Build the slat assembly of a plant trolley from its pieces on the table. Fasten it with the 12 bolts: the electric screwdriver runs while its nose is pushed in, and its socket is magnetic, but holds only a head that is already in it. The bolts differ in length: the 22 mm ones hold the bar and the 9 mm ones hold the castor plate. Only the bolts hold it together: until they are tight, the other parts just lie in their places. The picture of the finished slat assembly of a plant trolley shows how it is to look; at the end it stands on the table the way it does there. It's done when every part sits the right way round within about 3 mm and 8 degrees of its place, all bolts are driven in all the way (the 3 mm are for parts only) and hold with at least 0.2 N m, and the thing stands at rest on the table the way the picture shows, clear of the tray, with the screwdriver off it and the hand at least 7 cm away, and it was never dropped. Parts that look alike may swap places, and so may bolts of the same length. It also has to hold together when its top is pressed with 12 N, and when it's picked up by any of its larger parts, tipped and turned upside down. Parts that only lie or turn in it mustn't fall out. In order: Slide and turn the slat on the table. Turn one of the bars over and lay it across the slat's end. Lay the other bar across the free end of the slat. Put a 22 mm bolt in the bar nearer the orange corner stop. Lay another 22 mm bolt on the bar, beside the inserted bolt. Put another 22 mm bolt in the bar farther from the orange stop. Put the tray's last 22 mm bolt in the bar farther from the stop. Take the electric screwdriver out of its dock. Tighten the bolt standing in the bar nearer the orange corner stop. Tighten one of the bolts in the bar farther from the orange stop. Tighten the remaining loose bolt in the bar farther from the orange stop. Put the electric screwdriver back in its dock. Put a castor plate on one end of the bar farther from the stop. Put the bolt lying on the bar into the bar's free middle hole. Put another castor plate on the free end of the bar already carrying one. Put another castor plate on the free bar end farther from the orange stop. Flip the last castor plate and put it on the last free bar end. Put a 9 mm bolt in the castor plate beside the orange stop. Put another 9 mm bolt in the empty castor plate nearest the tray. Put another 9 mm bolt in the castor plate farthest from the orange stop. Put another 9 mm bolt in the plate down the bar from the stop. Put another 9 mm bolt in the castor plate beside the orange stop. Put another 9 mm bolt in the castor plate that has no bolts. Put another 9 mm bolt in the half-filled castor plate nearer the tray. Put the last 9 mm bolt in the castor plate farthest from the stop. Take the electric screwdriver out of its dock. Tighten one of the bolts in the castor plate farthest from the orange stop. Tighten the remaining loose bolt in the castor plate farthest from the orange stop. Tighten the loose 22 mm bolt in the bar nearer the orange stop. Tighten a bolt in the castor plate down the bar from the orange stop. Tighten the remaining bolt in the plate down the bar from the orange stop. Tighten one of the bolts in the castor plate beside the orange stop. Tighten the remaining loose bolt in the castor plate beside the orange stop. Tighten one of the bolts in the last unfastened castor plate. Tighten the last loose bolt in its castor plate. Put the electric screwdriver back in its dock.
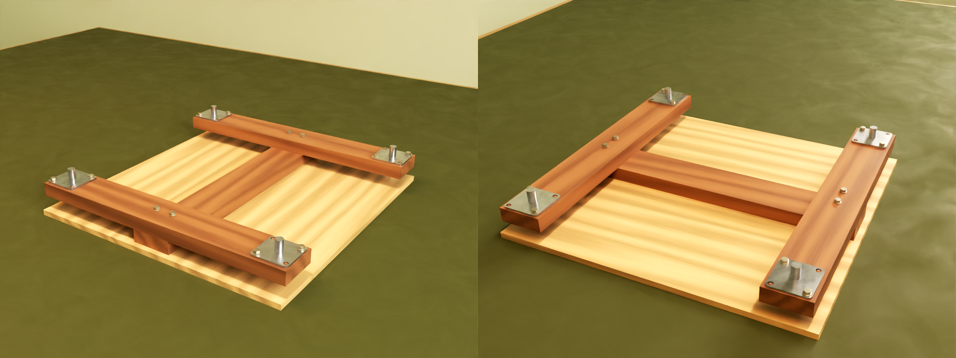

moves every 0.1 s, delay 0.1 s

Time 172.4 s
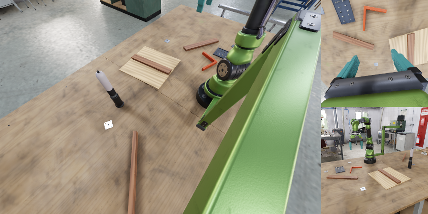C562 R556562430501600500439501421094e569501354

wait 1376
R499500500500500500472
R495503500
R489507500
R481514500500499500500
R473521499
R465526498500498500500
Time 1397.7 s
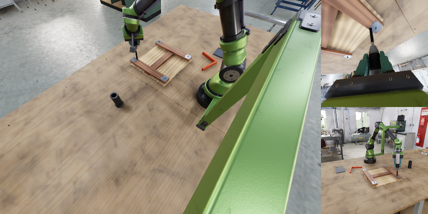C562 R461596410482581555403493478032e534510352

R504501512487500504500
R504501512487500504500
R504502512487501504500
R504502511488501504500
R503502509489500504500
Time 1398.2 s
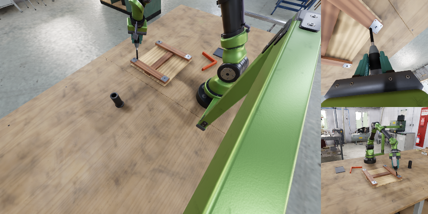C562 R463597416476591532403481482032e539511364

R502501507491500503500
R503498506495500502500
R504494504
R510491506503501500500
R518490509506502500500
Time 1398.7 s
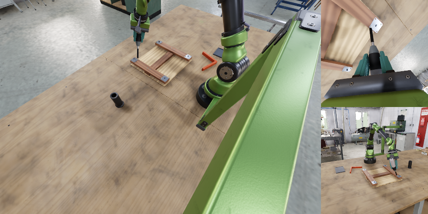C562 R465597420472593522404475484032e542513370

R529489514509503499500
R540489519511503498500
R547491521512504497500
R551492520514505496500
R553492518514505494500
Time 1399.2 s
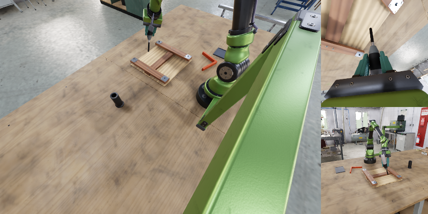C562 R485592429477588542403481486032e551506362

R553493516514505493500
R552494512513506493500
R549495508512505493500
R541498505510504494500
R529502503508504495500
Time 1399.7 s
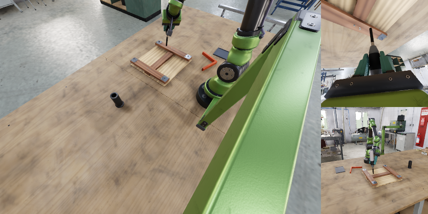C562 R513589436491577563400496492032e559501351

R517504501
R508505500502501498500
R503503500
hold
hold
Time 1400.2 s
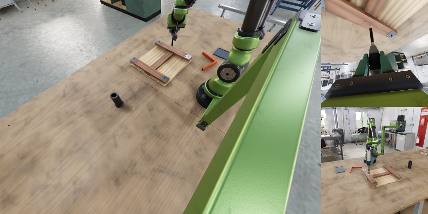C562 R520591436497573568400500495032e559501349

R500499500
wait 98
R500501500
R500503500
R500504500
R500504500
R500503500
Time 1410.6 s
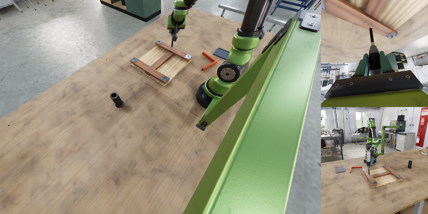C562 R520593436497573568400500495032e559501350

R500503499
R500503499
R501504500
R501505500
R501505499
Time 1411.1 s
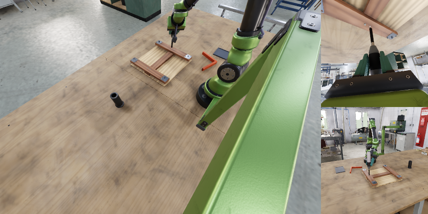C562 R520594436496573568400500495032e558501351

R501506499
hold
R499506498
hold
hold
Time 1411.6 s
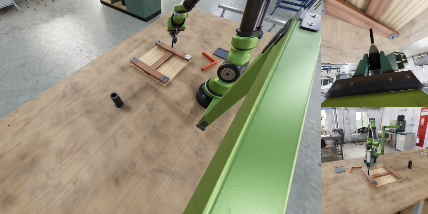C562 R520595436497573569400501495032e557501351

R499506500
hold
R500506500
hold
R500504500
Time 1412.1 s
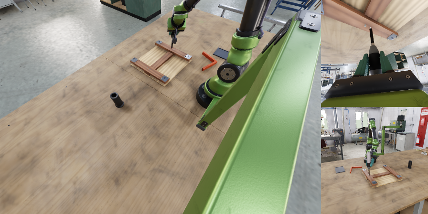C562 R520595436496573568400500495032e557501351

hold
R500504500
hold
hold
hold
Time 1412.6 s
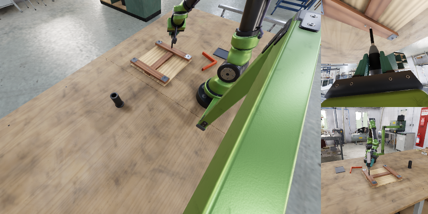C562 R520595436497573568400500495032e557501351

hold
hold
R500504500
hold
hold
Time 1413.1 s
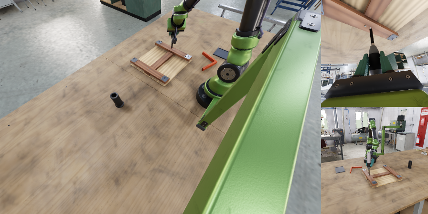C562 R520595436497573568400500495032e557501351

hold
hold
hold
hold
R500504500
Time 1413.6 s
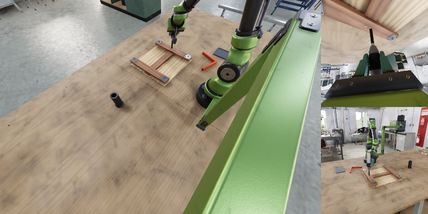C562 R520596436497573568400500495032e557501351

hold
hold
hold
hold
hold
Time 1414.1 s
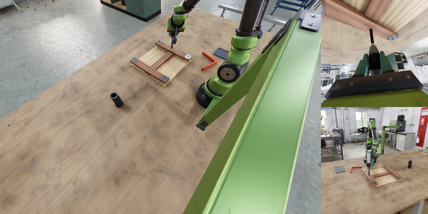C562 R520596436497573568400500495032e557502351

hold
R500504499
hold
hold
hold
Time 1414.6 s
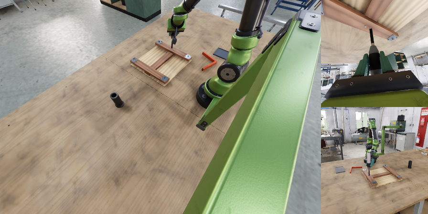C562 R520596436497573568400500495032e557502351

hold
hold
hold
hold
R500504500
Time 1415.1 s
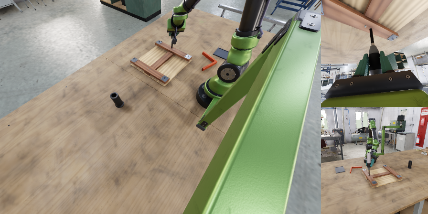C562 R520596436497573568400500495032e557502351

hold
hold
hold
R500504499
hold
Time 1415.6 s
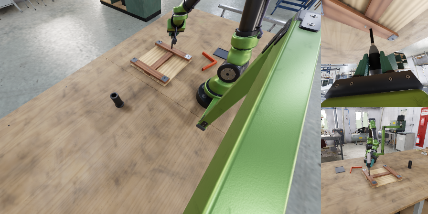C562 R520596436497573568400500495032e557502352

hold
hold
R501504499
hold
hold
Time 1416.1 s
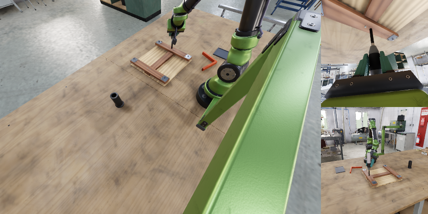C562 R520596436497573569400500495032e556502351

hold
R500504499
hold
R500504500
hold
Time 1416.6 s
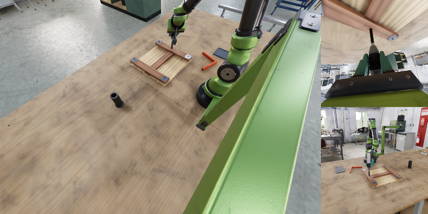C562 R520596436496573569400500495032e556502352

hold
hold
hold
hold
hold
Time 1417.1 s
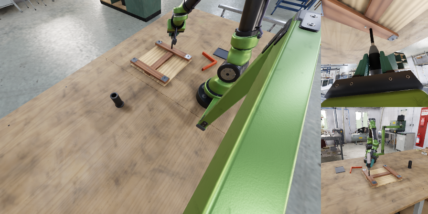C562 R520596436497573568400500495032e556502352

hold
hold
R500504500
hold
hold
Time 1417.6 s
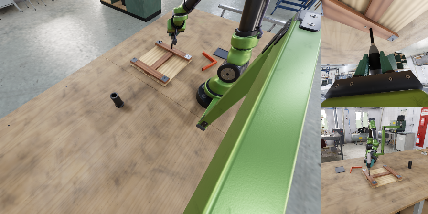C562 R520597436496573568400500494032e556502352

hold
hold
hold
hold
hold
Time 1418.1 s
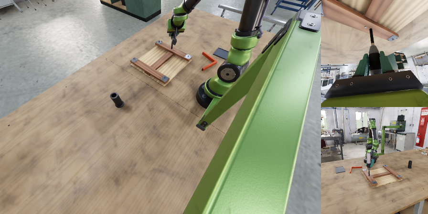C562 R520597436497573568400500495032e556502352

hold
hold
hold
hold
hold
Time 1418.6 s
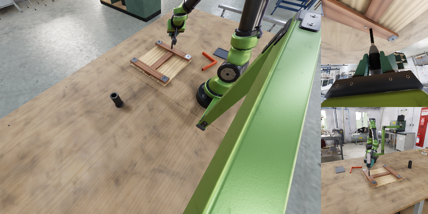C562 R520597436497573568400500495032e556502352

hold
hold
hold
hold
hold
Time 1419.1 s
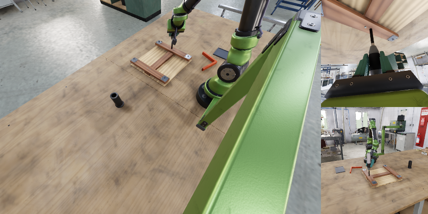C562 R520597436497573568400500495032e556502352

hold
hold
hold
hold
hold
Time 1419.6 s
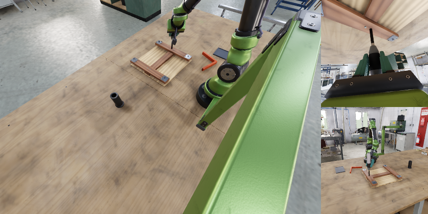C562 R520597436497573568400500495032e556502352

hold
hold
hold
hold
hold
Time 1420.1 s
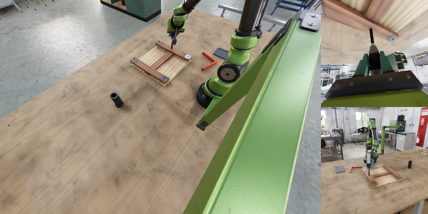C562 R520597436497573568400500495032e556502352

hold
hold
hold
hold
hold
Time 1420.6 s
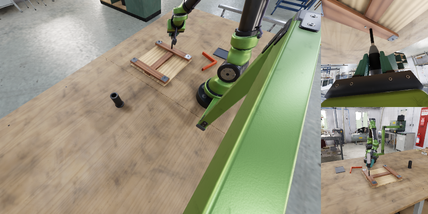C562 R520597436497573568400500495032e556502352

hold
hold
hold
hold
hold
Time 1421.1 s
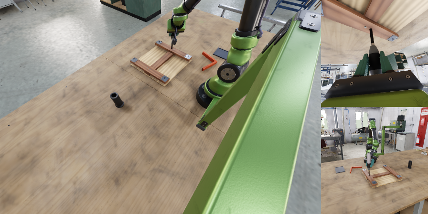C562 R520597436497573568400500495032e556502352

hold
hold
hold
hold
hold
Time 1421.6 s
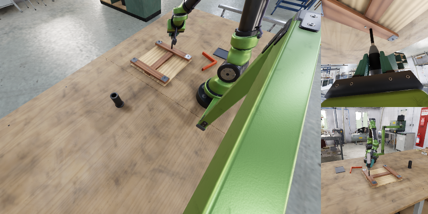C562 R520597436497573568400500495032e556502352

hold
hold
hold
hold
hold
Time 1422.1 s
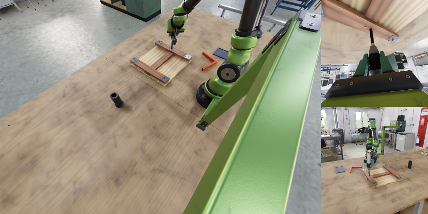C562 R520597436497573568400500495032e556502352

hold
hold
hold
hold
hold
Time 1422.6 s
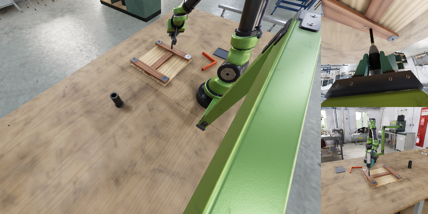C562 R520597436497573568400500495032e556502352

R500502500
R500500500
R499498500500500498500
R496498500500500496500
R493500500500500492500
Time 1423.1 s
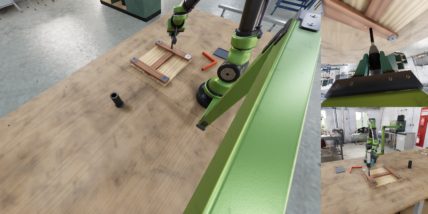C562 R520596436497573568400501495032e556502352

R490500500500500488500
R488501499501500487500e485507511
R488501499501500486500
R488502500501500486500
R488502500501500485500
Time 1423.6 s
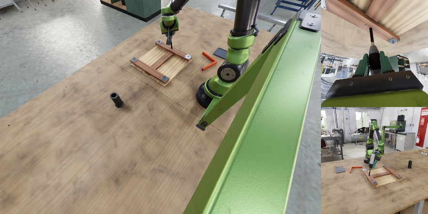C562 R514596436514571569403523495032e549505356

R488503500501499486500
R488503500501499487500
R490502500501500489500
R492501500501500491500
R495497501
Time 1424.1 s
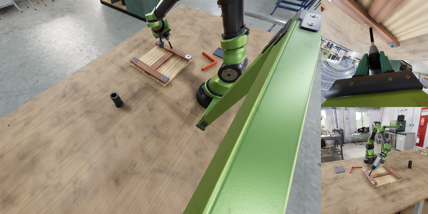C562 R508598436531565569412547496032e537511360

R498492504500499502500
R497488512500500510500
R494486522500500517500
R492486531499500523500
R491487536499500527500
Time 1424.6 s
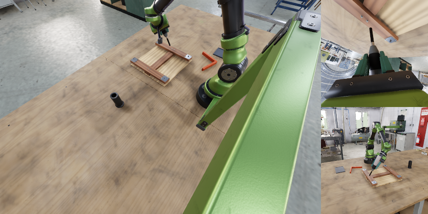C562 R506594441525568569408539496032e540510361

R492491533499500525500
R493496525500500520500
R495500514500500512500
R498503505500499505500
hold
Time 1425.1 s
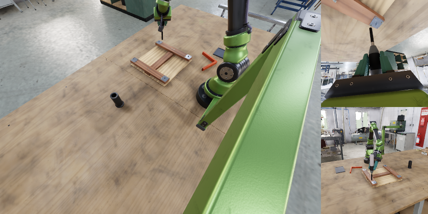C562 R502591456498574568400501495032e547509366

hold
hold
hold
hold
hold
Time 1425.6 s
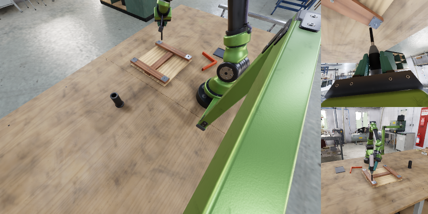C562 R502592456496574568400500495032e547509367

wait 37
R501501500
R502503500
R502504499
R501503499
R500502500
R500502500
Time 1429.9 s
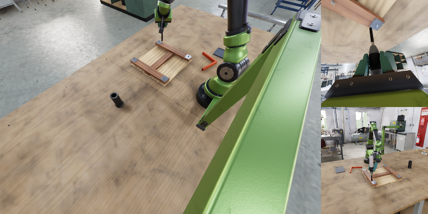C562 R502594456496574567400500495032e546509367

R499503499
R500504500
R500505500
R500505500
R500506500
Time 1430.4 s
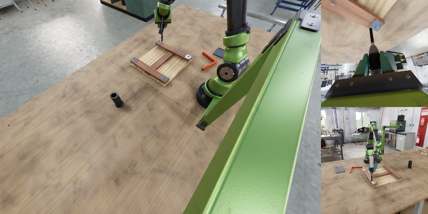C562 R502594456496573568400500495032e546510367

R499506500
hold
R500504500
hold
hold
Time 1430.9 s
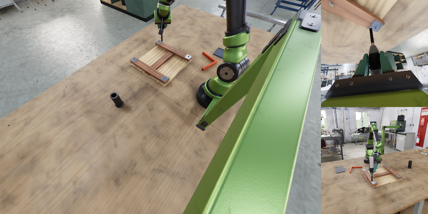C562 R502595456496573568400500495032e545510367

hold
hold
hold
R501504500
hold
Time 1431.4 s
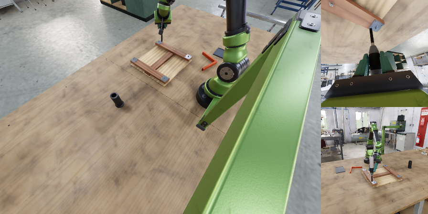C562 R502595456496573568400500494032e545510367

hold
R500504500
hold
hold
hold
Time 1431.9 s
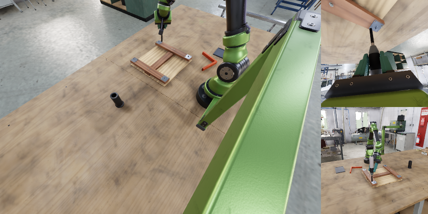C562 R502595456496573568400500495032e545510367

R501504500
hold
hold
hold
R500504500
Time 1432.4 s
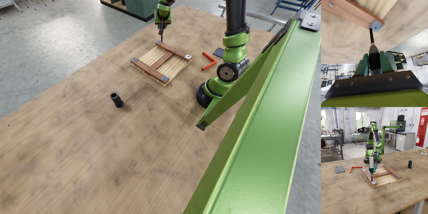C562 R502596456496573568400500494032e545510367

hold
hold
hold
R501504501
hold
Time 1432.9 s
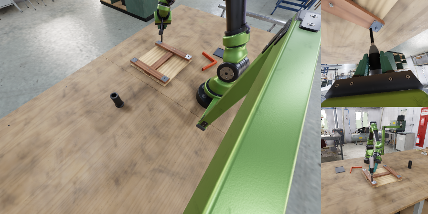C562 R502596456496573568400500495032e545510367

hold
hold
hold
hold
R500504500
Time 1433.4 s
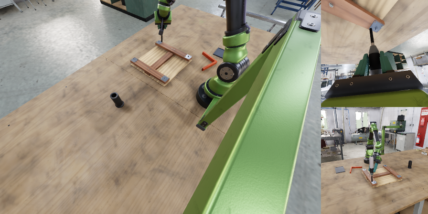C562 R502596456496574568400500494032e545510367

hold
hold
hold
hold
R501504500500501500500
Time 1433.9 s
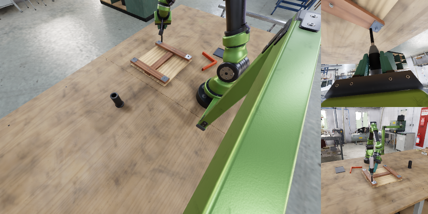C562 R502596456496574568400500494032e545510367

hold
hold
R501504501
hold
hold
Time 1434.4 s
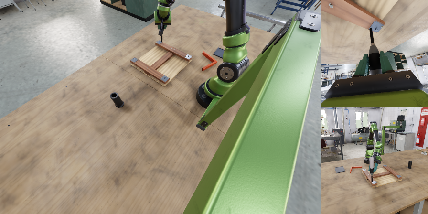C562 R502596456496573568400500495032e545510367

hold
hold
hold
hold
hold
